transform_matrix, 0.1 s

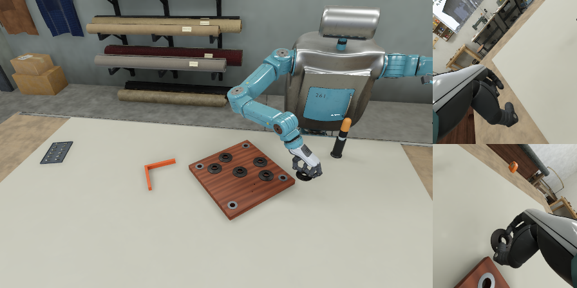R 610 -131 826, -1 -2 -100, 49 87 -2, 12, tips 18 28 107, 18 66 107, 6 45 63. L 517 285 987, 1 0 -100, -100 9 -1, 23, tips 17 -20 107, 17 -73 108, 6 -43 74. Base. Camera 1351 -308 1550, -76 -16 -63, -18 98 -3
right matrix: -0.872 0.489 -0.010 0.610 0.490 0.872 -0.015 -0.131 0.001 -0.018 -1.000 0.826; gripper: 0.012; thumb: 0.018 0.028 0.107; index: 0.018 0.066 0.107; middle: 0.006 0.045 0.063
left matrix: -0.092 -0.996 0.006 0.517 -0.996 0.092 0.000 0.285 0.000 -0.006 -1.000 0.987; gripper: 0.023; thumb: 0.017 -0.020 0.107; index: 0.017 -0.073 0.108; middle: 0.006 -0.043 0.074
base: 0.000 0.000 0.000

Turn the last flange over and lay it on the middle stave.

right matrix: -0.826 0.564 -0.008 0.624 0.564 0.826 -0.022 -0.167 -0.006 -0.022 -1.000 0.826; gripper: 0.000; thumb: 0.018 0.034 0.105; index: 0.018 0.062 0.106
left matrix: -0.092 -0.996 0.006 0.517 -0.996 0.092 0.000 0.286 -0.001 -0.006 -1.000 0.987; thumb: 0.016 -0.020 0.107; index: 0.017 -0.073 0.107
